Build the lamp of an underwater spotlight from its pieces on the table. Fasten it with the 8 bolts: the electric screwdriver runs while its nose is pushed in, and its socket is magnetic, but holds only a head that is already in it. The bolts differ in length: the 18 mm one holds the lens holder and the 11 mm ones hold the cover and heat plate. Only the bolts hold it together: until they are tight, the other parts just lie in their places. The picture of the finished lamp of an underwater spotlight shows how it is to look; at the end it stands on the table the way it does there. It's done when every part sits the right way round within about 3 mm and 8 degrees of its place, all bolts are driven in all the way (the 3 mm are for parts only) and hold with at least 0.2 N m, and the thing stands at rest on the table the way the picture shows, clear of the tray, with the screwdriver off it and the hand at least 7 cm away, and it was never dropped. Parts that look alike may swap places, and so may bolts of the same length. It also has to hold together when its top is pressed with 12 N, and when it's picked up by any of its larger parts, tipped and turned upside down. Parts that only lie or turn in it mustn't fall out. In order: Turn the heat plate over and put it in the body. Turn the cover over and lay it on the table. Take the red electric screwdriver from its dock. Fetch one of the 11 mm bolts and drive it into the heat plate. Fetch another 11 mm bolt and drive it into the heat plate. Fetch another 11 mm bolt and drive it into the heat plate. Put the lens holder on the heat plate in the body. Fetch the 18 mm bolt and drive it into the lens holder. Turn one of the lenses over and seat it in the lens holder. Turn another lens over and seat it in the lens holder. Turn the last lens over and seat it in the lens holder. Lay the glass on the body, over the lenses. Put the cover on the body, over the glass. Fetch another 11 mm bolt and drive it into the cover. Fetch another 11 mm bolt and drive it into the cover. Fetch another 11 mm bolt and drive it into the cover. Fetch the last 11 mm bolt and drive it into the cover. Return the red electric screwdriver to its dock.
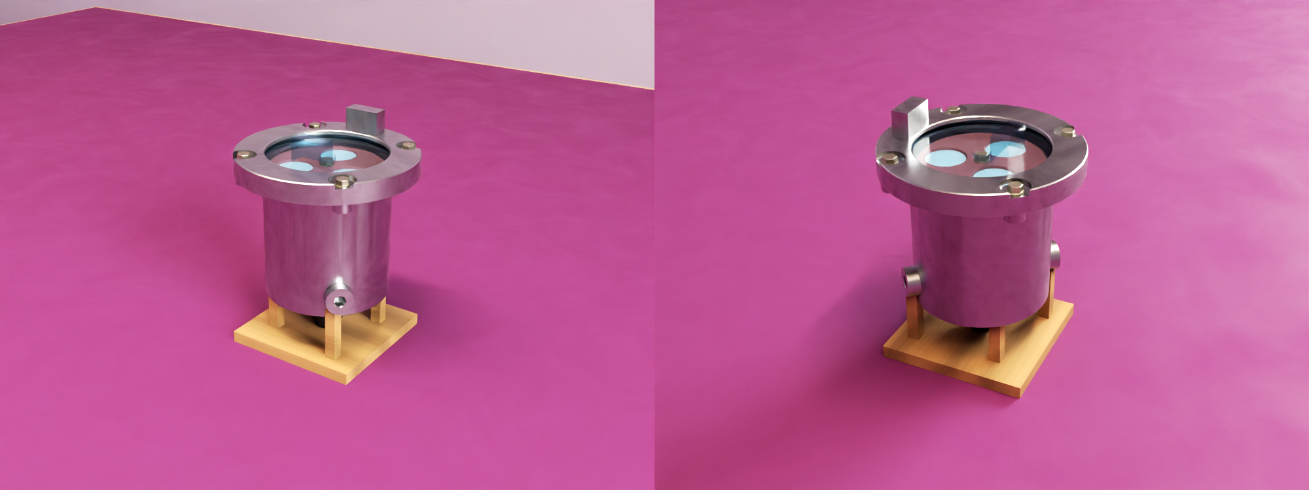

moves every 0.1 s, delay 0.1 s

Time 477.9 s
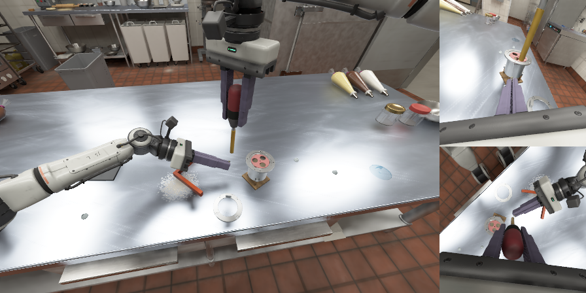C544 R508561339498600501424498565036e570504298 L505606339593536497512464408002e393569284 E500545

L494502500524508491500
L501503500519506493500
L508503499513504495500
L511503500507502498500
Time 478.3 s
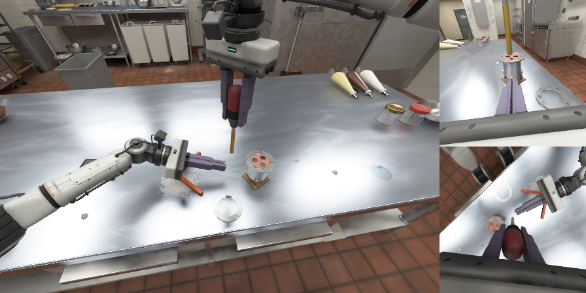C544 R508561339498600501424498565036e570504298 L503607339597525497498494400002e394578279 E500545

L511503500
L509502500
L507502499
hold
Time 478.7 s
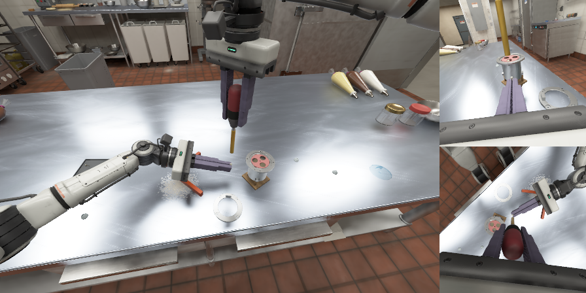C544 R508561339498600501424498565036e569504298 L508608339597525496497498400002e397580279 E500545

hold
hold
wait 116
R500500500
R500504500
